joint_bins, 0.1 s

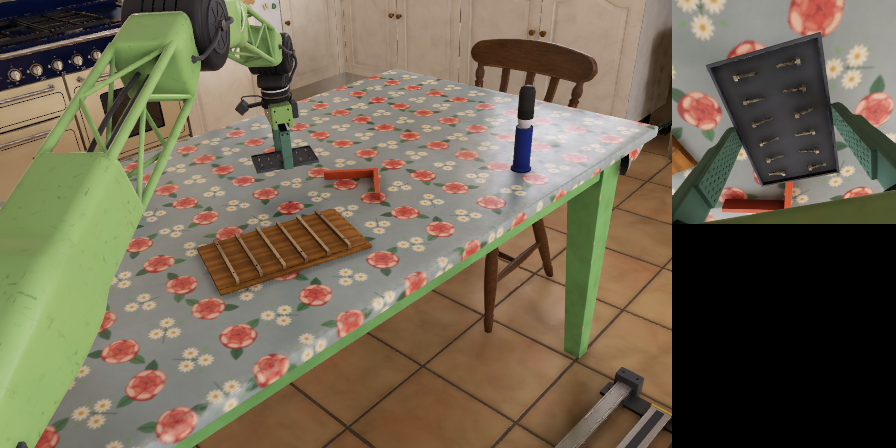R joints 5 66 49 0 65 -115, 1142 -92 75, 0 0 -100, 94 35 0, 96. Torso joints 609. Base. Camera -150 -360 633, 86 10 -50, 8 -99 -7

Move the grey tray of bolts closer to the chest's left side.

127 126 134 128 124 142 210 128 128 128 128
